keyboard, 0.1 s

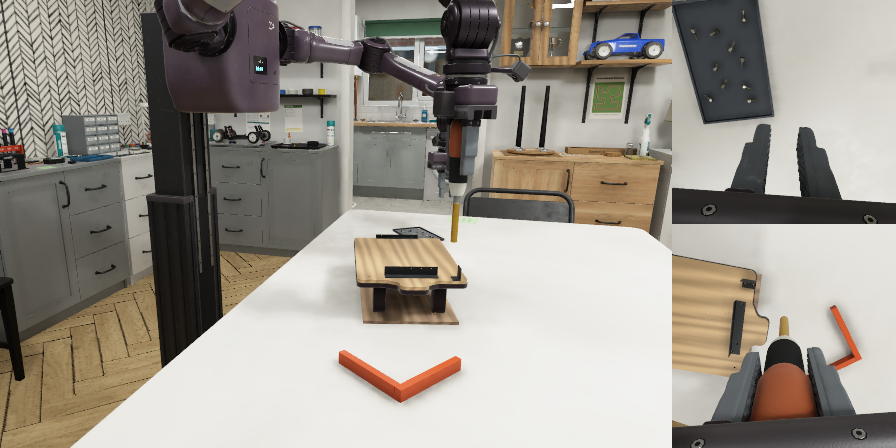R 196 98 761, 0 100 0, 25 0 -97, 35. L 325 260 1392, 0 100 0, 99 0 14, 20. Base. Camera 395, 0 25 97, 100 -1 0

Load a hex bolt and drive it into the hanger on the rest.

R> x34 L> a12 f12 w2 e2
